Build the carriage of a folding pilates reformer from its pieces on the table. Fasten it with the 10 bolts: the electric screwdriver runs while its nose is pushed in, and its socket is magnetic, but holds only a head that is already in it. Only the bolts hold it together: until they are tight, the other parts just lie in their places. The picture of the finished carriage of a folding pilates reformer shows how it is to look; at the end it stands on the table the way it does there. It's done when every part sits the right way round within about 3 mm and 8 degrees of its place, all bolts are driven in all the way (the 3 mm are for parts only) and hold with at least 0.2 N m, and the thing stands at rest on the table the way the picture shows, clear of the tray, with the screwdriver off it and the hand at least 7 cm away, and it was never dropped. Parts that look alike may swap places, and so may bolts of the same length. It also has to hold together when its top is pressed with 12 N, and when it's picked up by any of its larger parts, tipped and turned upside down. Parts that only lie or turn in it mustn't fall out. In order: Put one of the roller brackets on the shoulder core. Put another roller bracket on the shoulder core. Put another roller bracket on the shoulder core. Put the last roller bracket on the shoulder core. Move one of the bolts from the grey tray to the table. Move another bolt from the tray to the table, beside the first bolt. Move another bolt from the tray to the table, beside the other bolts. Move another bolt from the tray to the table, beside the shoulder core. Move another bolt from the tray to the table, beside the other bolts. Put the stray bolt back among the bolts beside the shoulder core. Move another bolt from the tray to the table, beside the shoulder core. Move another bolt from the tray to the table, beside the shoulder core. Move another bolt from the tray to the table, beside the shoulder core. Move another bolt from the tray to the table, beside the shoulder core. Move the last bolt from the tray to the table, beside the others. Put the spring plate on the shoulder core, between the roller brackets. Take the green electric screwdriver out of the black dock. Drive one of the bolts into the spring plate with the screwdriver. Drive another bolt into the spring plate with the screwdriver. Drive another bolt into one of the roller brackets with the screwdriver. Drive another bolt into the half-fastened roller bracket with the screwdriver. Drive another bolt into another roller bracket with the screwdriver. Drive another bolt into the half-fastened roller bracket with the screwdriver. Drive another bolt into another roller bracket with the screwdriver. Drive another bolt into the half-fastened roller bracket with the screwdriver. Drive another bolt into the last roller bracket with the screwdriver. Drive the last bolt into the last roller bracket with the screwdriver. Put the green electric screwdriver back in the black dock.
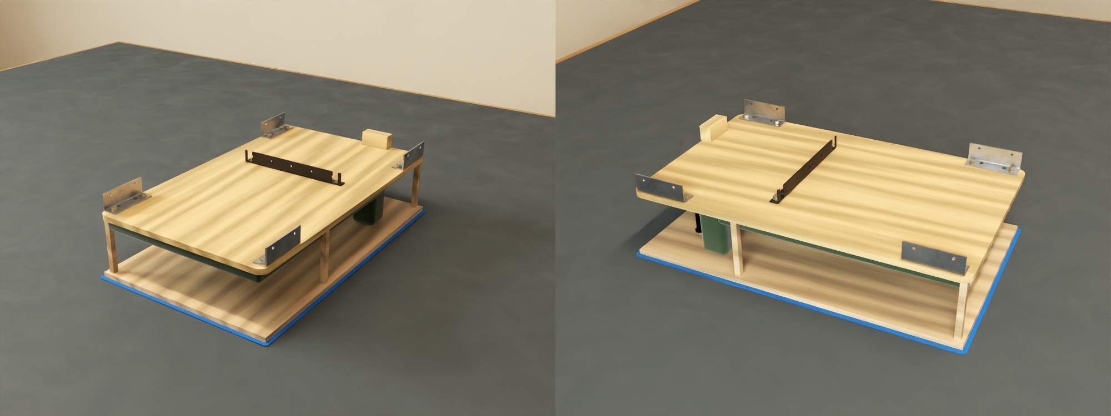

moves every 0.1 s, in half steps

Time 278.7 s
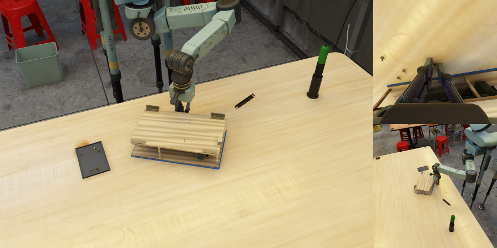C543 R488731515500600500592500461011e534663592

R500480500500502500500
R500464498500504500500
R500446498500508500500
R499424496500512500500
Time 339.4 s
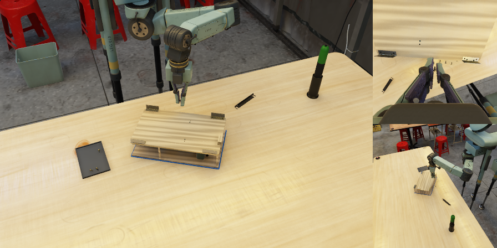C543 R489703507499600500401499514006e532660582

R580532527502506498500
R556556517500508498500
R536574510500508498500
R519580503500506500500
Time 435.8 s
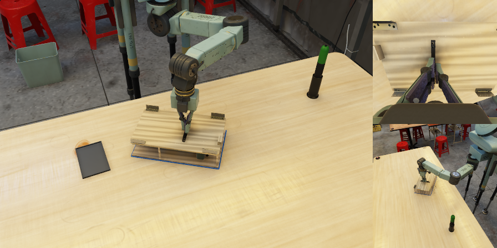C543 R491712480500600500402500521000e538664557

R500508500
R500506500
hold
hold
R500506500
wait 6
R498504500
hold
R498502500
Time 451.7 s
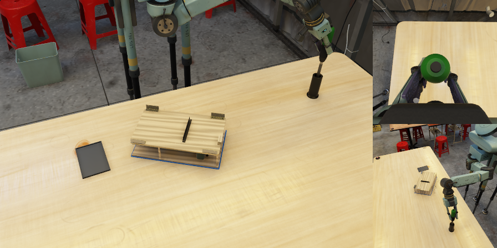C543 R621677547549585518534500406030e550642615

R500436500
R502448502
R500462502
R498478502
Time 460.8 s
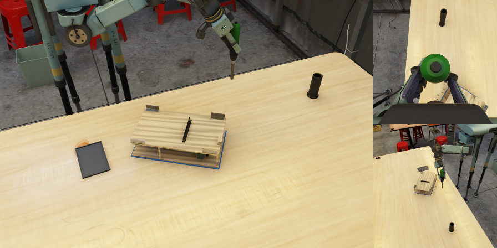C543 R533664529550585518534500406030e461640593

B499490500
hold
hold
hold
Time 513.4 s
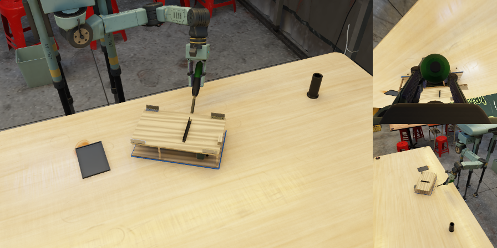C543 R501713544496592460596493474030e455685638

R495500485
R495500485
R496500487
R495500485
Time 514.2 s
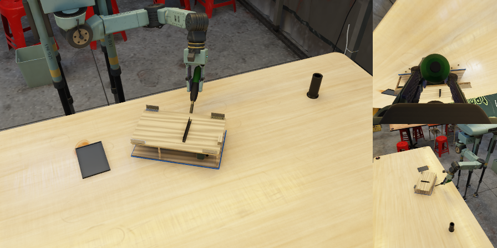C543 R500714537496592461596493474030e457685635

R497498492496508490500
R499500496495514483500
R502500498494518475500
R500500500493520471500
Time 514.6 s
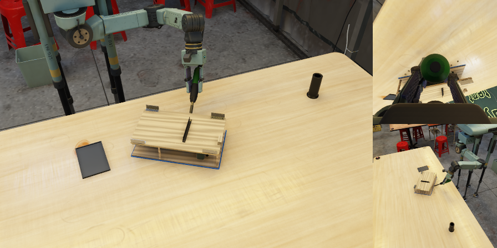C543 R499714536502591459593484468030e456687637

R498500500493520473500
R498500500
R500502500498502500500
R502502502500490514500
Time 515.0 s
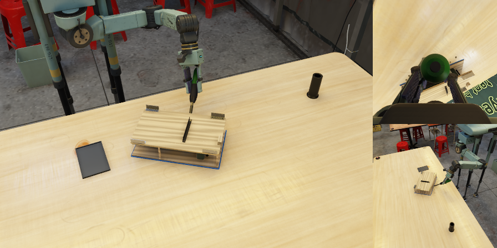C543 R499714536510589455587470460030e454689640

R500504502502482526500
R498502502504476534500
R498504502505474540500
R500502502507472541500
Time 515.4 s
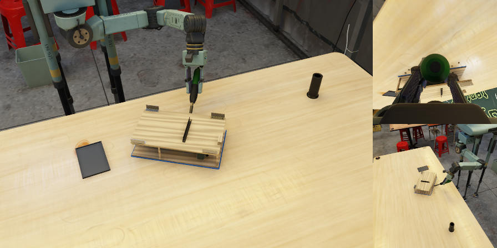C543 R499715536496590457596491473030e456688636

R500500500509470543500
R500498498511470543500
R498496498513470542500
R499494496512474536500
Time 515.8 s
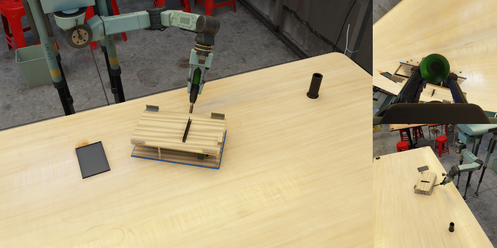C543 R499715536476589460597523495030e460685629

R499492496511478531500
R501492496510484523500
R500494498507488515500
R500496498
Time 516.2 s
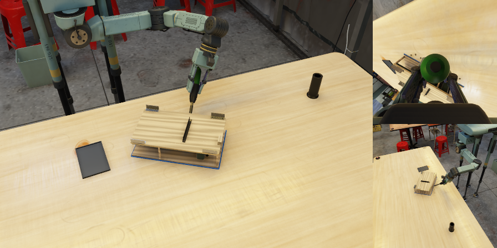C543 R499714536465586463591540509030e462683624

R502498500500498500500
R502500498499504492500
R500500498496508487500
R498500500495514481500
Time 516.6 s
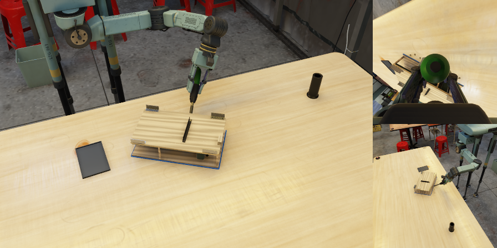C543 R499714535468587463593536507030e462683624

R498500500492518475500
R498500500493522471500
R498498500493524471500
R500498500495522472500
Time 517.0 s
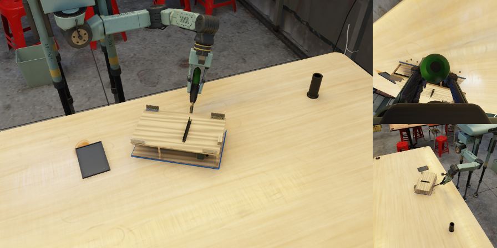C543 R499714536481591463598517492030e460684629

R500498500496518478500
R503494504499514482500
R505490505504510485500
R507480505510508488500
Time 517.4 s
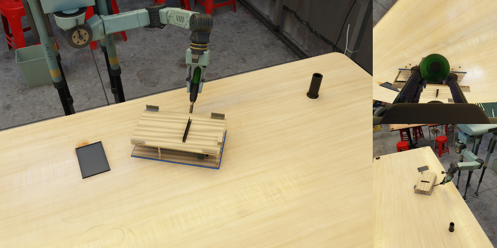C543 R499713536490592463598503481030e459683631

R508472501516508487500
R510468498518508487500
R507470495518506487500
R505476495514504489500
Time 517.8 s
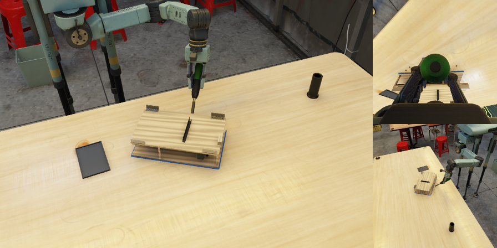C543 R501708536497597475597497476030e461674626

R503482495511504494500
R502490498506502497500
hold
hold
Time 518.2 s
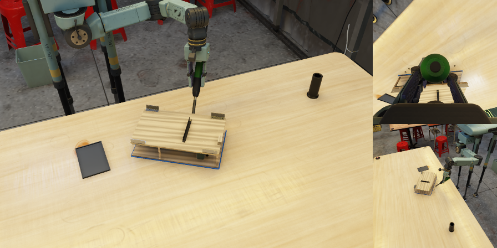C543 R502705535500598480596495474030e461671624

hold
hold
hold
hold
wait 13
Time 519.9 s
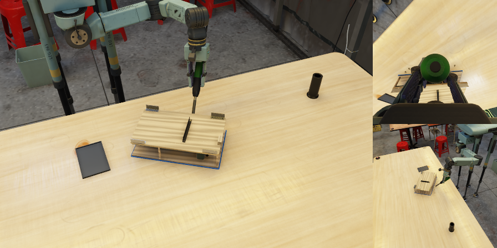C543 R502705535500598480596495474030e461671624

hold
hold
hold
hold
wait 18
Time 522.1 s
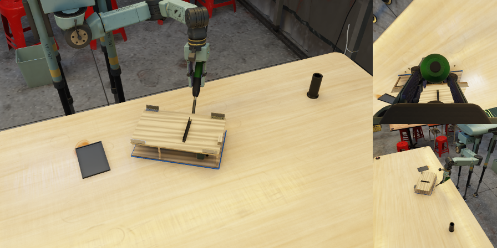C543 R502705535500598480596495474030e461671624

hold
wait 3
R500502502
R501508504
R501508504
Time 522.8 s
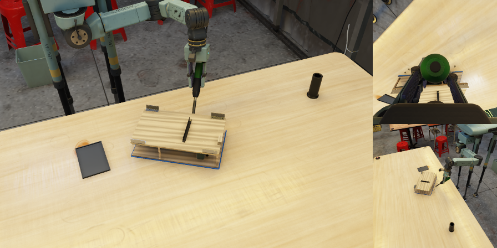C543 R502707535500598480596495474030e461671624

R500506502
R500504500
hold
R500502500
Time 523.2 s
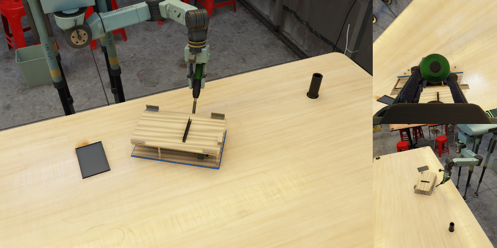C543 R502708535500598480596495474030e461672625

R498504500
R498506498
R500498500
hold
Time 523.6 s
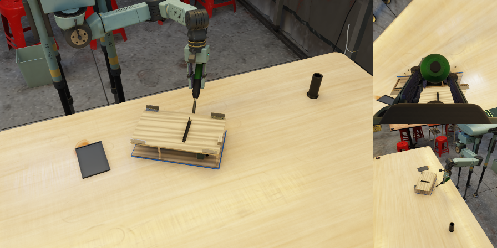C543 R502708536500598480596495474030e461672625

hold
hold
R500498500
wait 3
R500496500
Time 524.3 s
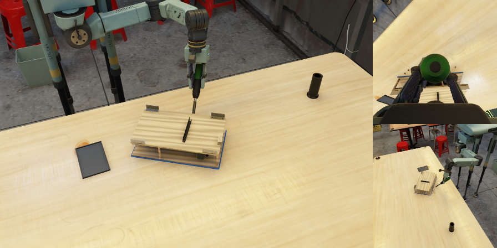C543 R502708535500598480596495474030e461672625

R498492500
R498484500500502500500
R500472498499506496500
R505456493501514492500
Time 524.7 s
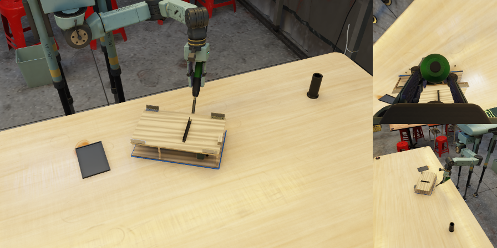C543 R502705535500598480596494472030e461670624

R509438490502524486500
R510418486503538479500
R509406480504548473500
R509402470507556468500
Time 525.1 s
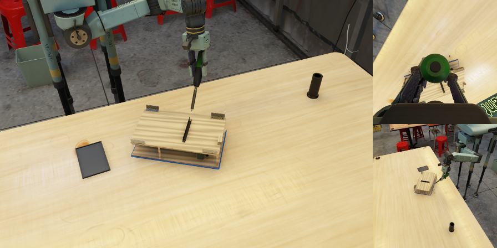C543 R504690533509598481585483450030e461662620

R506412454509558468500
R502434439511554470500
R497454419513552469500
R492472404513550471500
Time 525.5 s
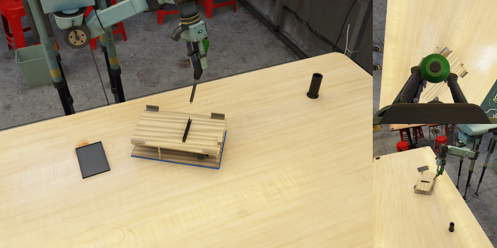C543 R504675520522596482553473420030e462652609

R484482393514550473500
R477486390516548473500
R471488389515548471500
R467490388518546473500
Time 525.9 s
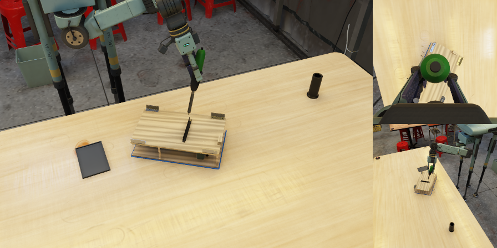C543 R500672498535592483517477404030e461647591

R465492388520546474500
R463494389520544474500
R467500402518540477500
R471502422517532481500
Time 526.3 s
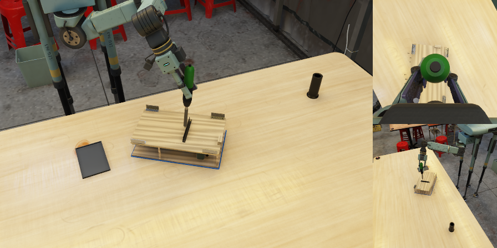C543 R493672476546588484483491402030e457643572

R478506445514524485500
R484510466509516490500
R491512483503508495500
R497510496
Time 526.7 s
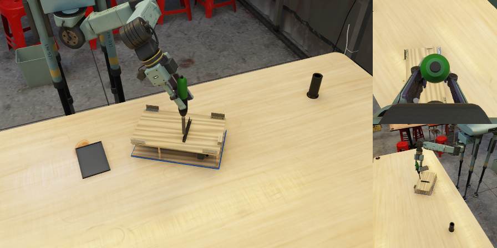C543 R489673468550585485470500404030e455643565

R500508500
R500506502
R500504502
hold
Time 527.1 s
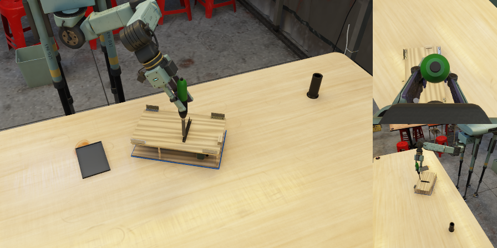C543 R489675468550585484470500405030e456644565

hold
hold
hold
hold
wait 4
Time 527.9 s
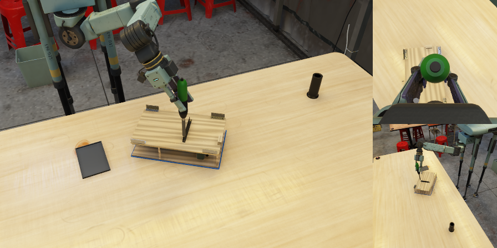C543 R489675468550585484470500405030e456644565

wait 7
R500498500
R500500500
R502502500
R502506500
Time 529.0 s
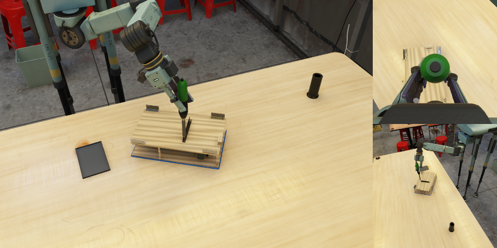C543 R489676468550585484470500405030e456644565

R502508500
R502510500
R502510502
R500510502
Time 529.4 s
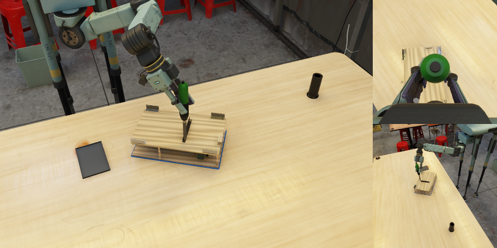C543 R490678467550585484470500405030e456645565

R498506502
R498502500
R498500500
hold
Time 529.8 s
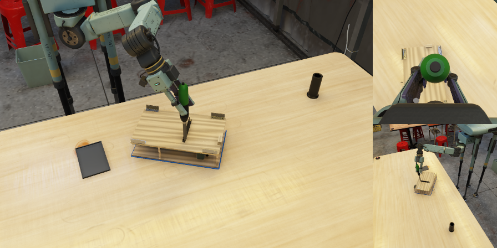C543 R490679468550585484470500405030e457646566

hold
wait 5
R498500502
R498502502
R498502502
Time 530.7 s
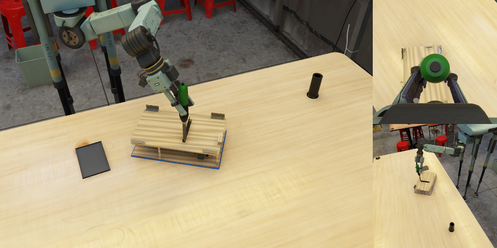C543 R490680468550585484470500405030e457646566

R500502500
R500504498
R498506498
R500498500
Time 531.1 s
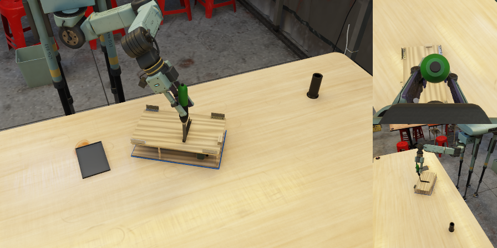C543 R490680468550585484470500404030e457646566

hold
hold
R498498500
hold
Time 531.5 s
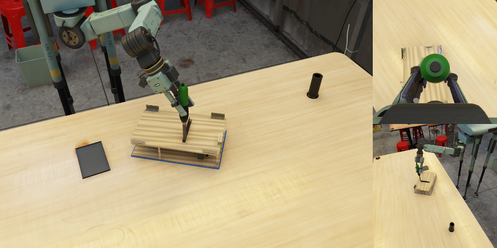C543 R490680468550585484470500405030e457646566

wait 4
R498500500
hold
R500502500
R500504500
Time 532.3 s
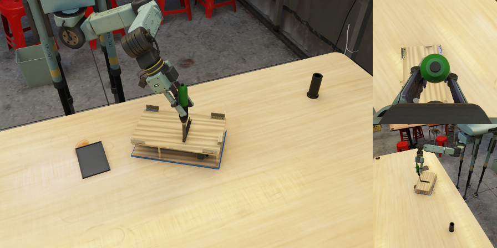C543 R490681468550585484470500405030e457646566

R500504500
R500504500
R500504500
R500506500
R500498500
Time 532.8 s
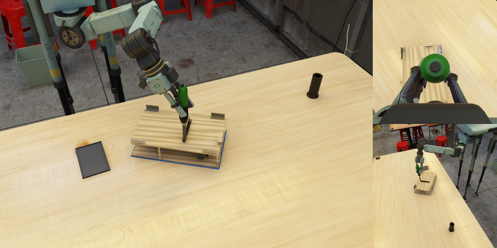C543 R490681468550585484470500404030e457646566

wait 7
R500500500
hold
R500502500
R500506502
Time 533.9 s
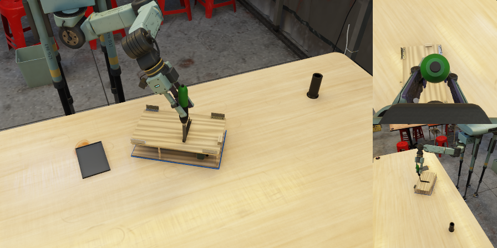C543 R490681468550585484470500405030e457646566

R500508500
R502512500
R502512500
R502512502
